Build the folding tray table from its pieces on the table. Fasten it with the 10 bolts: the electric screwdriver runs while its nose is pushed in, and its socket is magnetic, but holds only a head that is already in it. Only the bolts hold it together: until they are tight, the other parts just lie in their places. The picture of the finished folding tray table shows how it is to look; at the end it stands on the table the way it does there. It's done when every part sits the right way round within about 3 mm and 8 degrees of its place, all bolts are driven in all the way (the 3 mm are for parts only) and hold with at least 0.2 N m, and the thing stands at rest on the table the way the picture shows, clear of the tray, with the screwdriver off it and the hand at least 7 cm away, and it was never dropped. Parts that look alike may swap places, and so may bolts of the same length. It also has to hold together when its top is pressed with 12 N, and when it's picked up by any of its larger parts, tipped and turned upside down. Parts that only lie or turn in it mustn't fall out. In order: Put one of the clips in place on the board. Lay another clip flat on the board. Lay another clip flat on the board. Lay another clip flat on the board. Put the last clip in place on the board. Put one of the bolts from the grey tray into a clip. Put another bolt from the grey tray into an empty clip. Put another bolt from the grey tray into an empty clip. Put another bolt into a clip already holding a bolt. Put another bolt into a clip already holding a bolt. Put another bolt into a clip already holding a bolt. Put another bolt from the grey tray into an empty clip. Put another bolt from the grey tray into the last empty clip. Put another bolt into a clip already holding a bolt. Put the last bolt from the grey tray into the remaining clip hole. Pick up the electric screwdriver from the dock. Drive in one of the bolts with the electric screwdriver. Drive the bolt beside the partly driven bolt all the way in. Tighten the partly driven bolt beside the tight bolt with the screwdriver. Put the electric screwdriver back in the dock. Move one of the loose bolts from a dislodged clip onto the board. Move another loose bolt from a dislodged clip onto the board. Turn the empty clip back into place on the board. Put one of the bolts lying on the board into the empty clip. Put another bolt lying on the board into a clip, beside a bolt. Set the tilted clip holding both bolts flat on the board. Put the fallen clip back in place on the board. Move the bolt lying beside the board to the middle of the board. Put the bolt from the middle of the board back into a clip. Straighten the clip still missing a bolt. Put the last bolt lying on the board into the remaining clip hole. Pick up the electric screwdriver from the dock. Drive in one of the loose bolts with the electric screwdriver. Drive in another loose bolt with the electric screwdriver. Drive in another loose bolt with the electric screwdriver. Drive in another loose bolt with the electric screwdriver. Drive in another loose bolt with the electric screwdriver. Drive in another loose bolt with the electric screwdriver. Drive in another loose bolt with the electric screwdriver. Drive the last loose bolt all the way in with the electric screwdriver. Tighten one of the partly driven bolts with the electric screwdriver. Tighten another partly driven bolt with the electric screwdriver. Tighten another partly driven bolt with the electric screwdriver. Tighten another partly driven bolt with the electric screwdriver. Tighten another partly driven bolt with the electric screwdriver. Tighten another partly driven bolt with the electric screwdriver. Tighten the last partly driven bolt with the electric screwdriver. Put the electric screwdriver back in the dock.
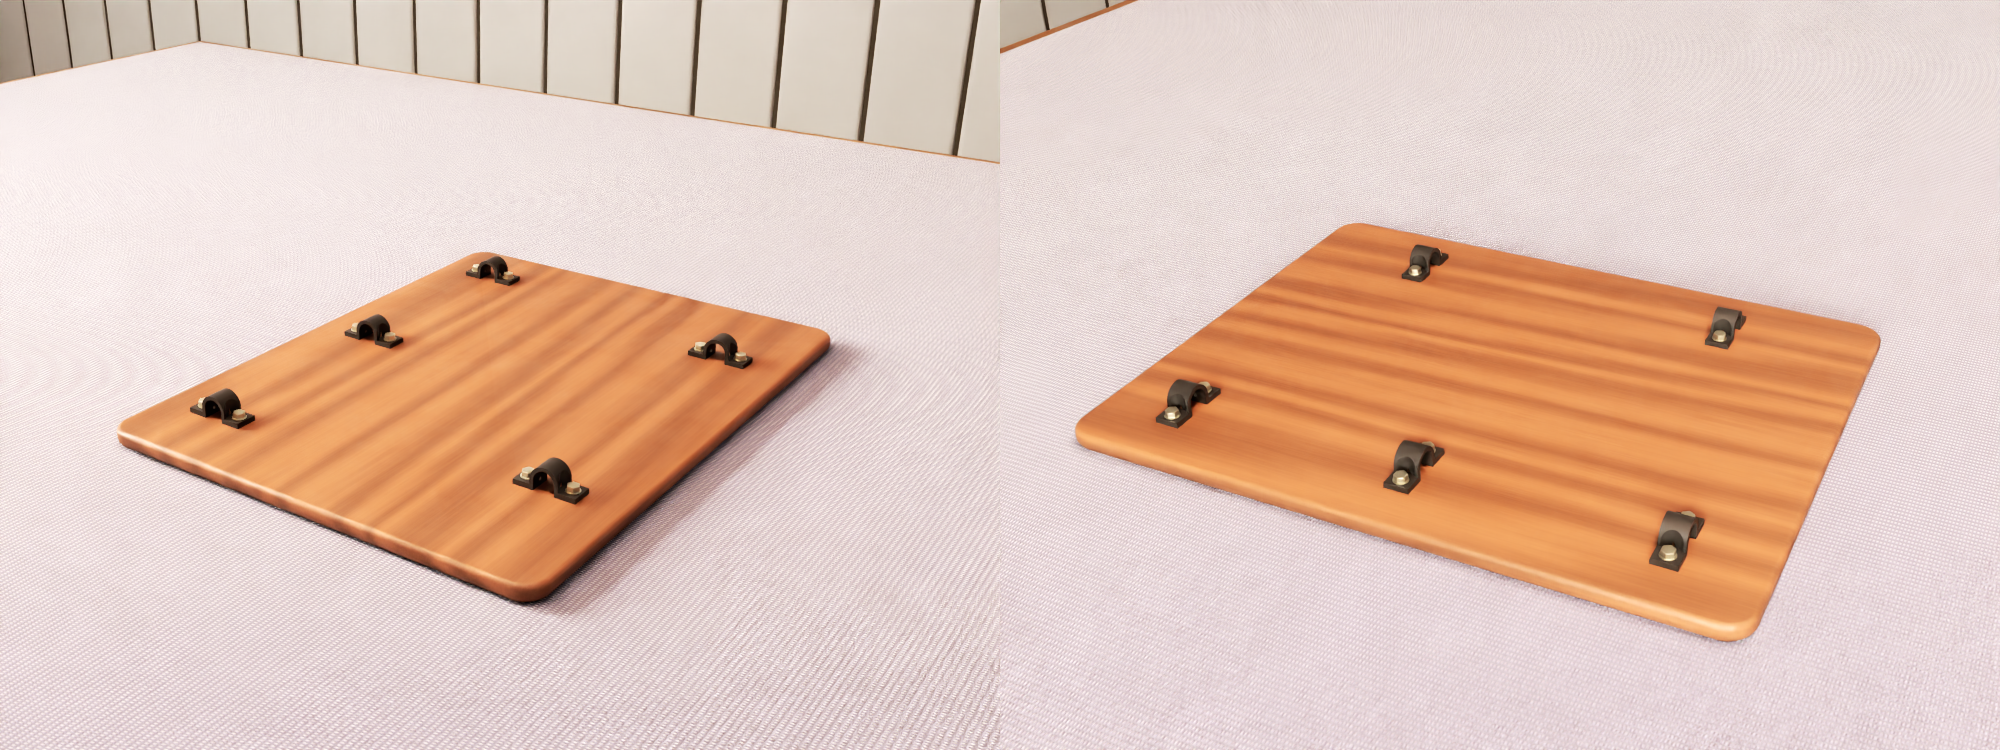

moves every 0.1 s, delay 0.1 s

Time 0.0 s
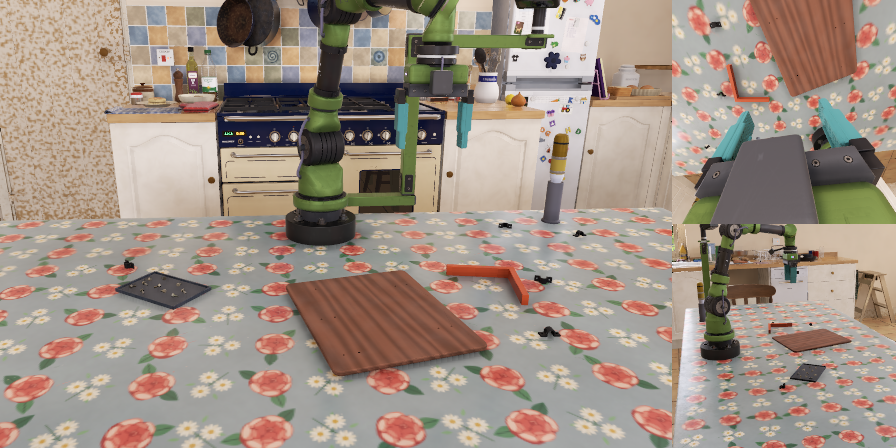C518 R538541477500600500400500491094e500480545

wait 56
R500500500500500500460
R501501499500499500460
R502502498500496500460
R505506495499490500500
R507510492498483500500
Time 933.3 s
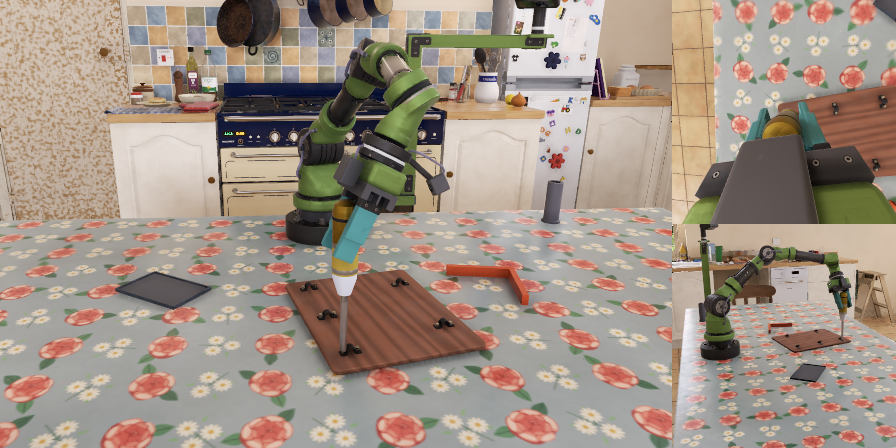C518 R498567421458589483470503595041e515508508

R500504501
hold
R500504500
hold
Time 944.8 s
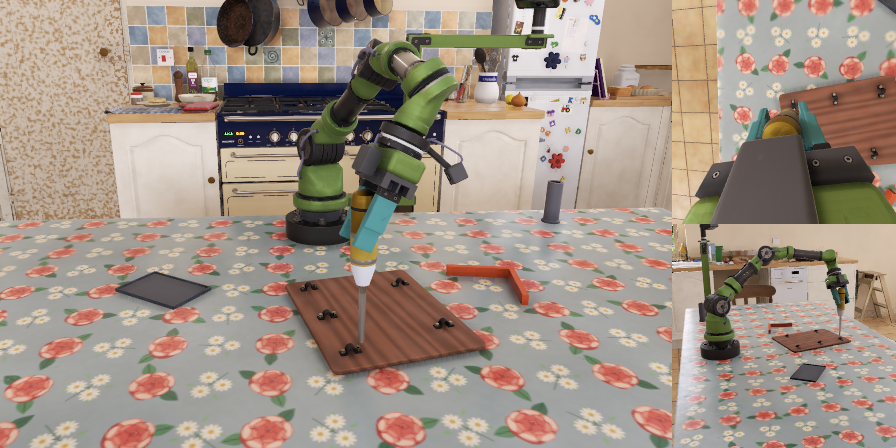C518 R504563421458589483470504595041e519509508

R501500495
hold
hold
hold
hold
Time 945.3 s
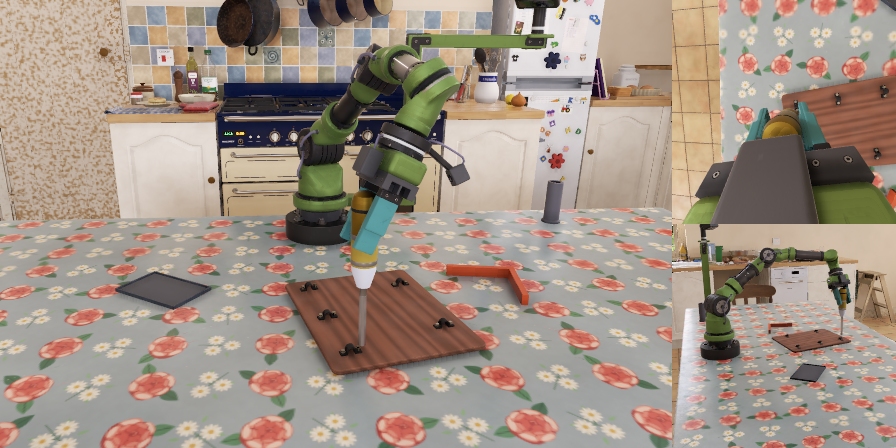C518 R505564420458589483470504595041e519510507

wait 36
R500499503499500501500
R501500509497500502500
R502501513495500503500
R503502515495500503500
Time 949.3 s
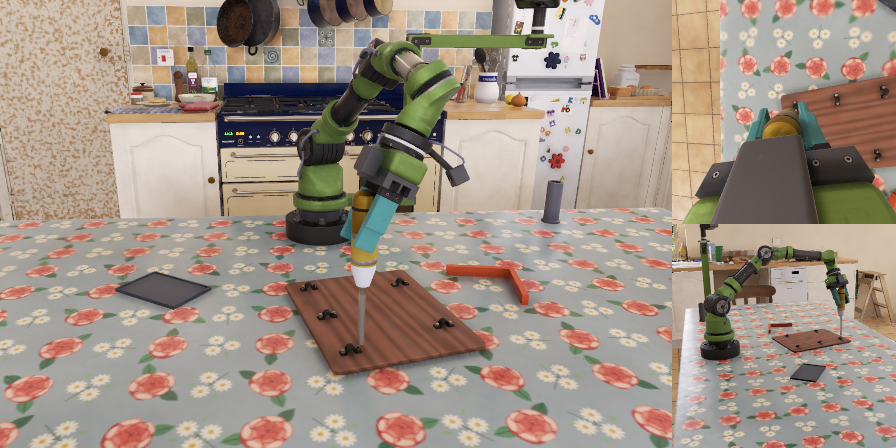C518 R505564423456587479470508595041e521506512

R502502513496500503500
R501501508497500502500
R501501504
R500501502
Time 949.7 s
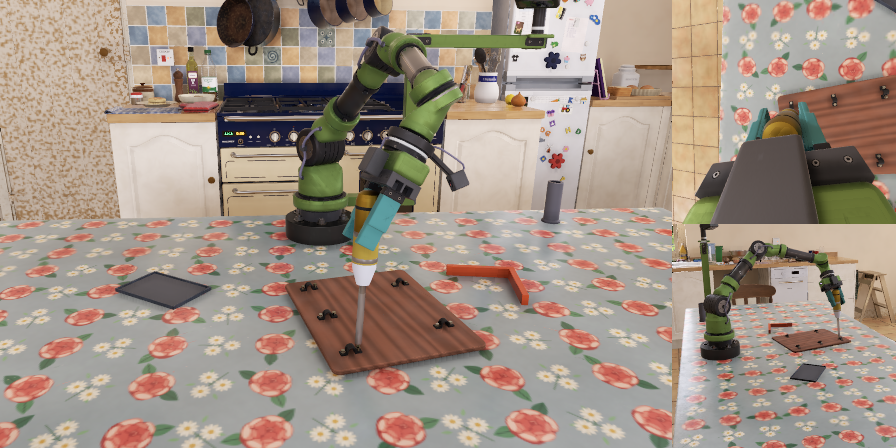C518 R505565427454585475469511595041e523502517

R500502500
R500502499
hold
R500501500
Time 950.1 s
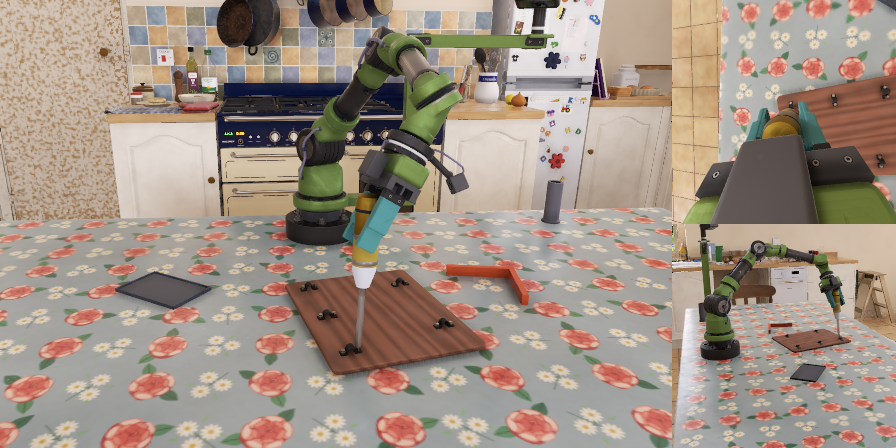C518 R505566427454585475469511595041e523502517

R500501499501500500500
R498501497502500499500
R497501495503500498500
R496501494504500497500
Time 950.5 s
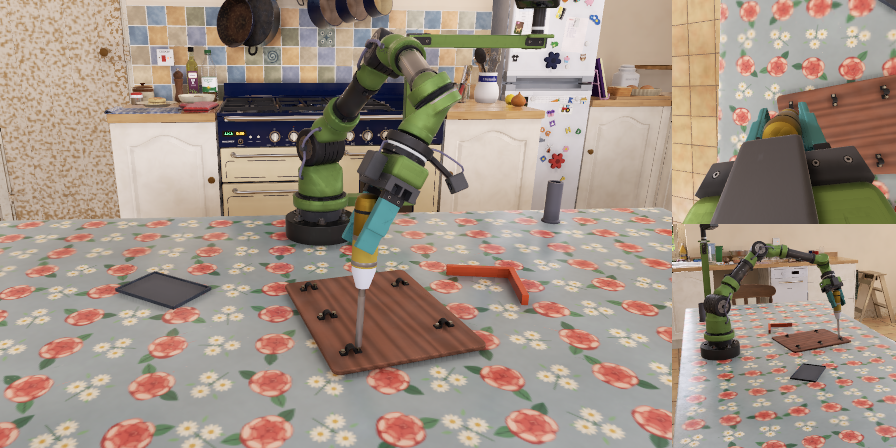C518 R505566426455587477469509595041e522504515

R496501493505500497500
R496501492505500497500
R497501494
R499501498
